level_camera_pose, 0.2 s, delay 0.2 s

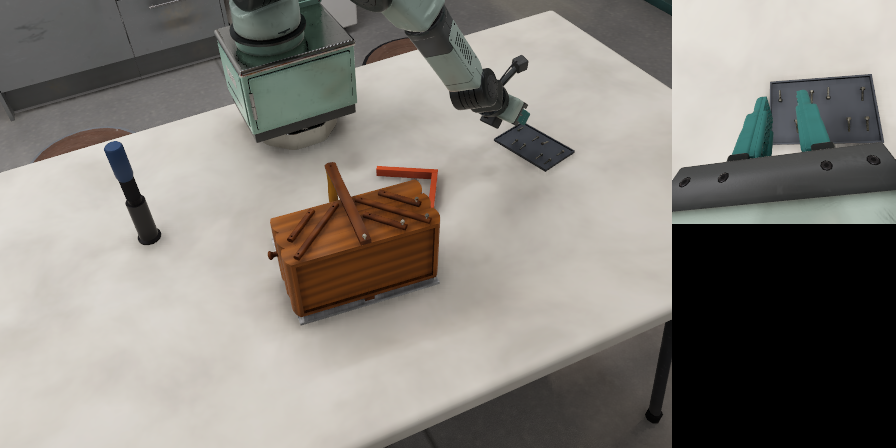R 328 845 1156, 54 66 52, 69 0 -72, 28. Camera 920, -5 70 71, 100 8 0
R582711539554566552569500428028

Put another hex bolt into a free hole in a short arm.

R588719547560557555568500426028
